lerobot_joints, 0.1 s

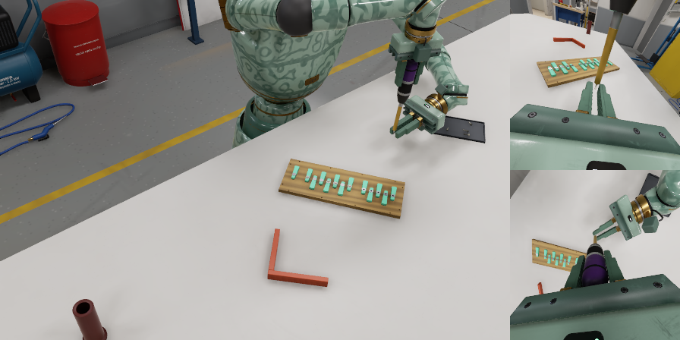R joints 126 16 -98 83 148 -111 127, 530 -43 1011, -2 1 -100, 42 91 0, 33. L joints 56 24 -52 82 135 -66 123, 531 -31 842, -9 -97 -22, -100 9 1, 10. Torso joints 214. Base. Camera 1151 -998 1704, -58 45 -68, 61 79 1
{"right_j1.pos": 126.2, "right_j2.pos": 15.6, "right_j3.pos": -97.9, "right_j4.pos": 83.4, "right_j5.pos": 148.4, "right_j6.pos": -110.5, "right_j7.pos": 127.1, "right_grip.pos": 30, "left_j1.pos": 56.4, "left_j2.pos": 23.6, "left_j3.pos": -52.2, "left_j4.pos": 81.7, "left_j5.pos": 135.0, "left_j6.pos": -66.0, "left_j7.pos": 122.7, "left_grip.pos": 9, "t1.pos": 214.0, "forward.pos": 0.0, "left.pos": 0.0, "turn_left.pos": 0.0}

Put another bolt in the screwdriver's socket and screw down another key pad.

{"right_j1.pos": 126.5, "right_j2.pos": 15.4, "right_j3.pos": -97.9, "right_j4.pos": 83.2, "right_j5.pos": 148.6, "right_j6.pos": -110.7, "right_j7.pos": 127.2, "right_grip.pos": 21, "left_j1.pos": 56.4, "left_j2.pos": 23.8, "left_j3.pos": -52.1, "left_j4.pos": 81.7, "left_j5.pos": 135.2, "left_j6.pos": -66.2, "left_j7.pos": 122.6, "left_grip.pos": 15, "t1.pos": 214.1, "forward.pos": 0.0, "left.pos": 0.0, "turn_left.pos": 0.0}
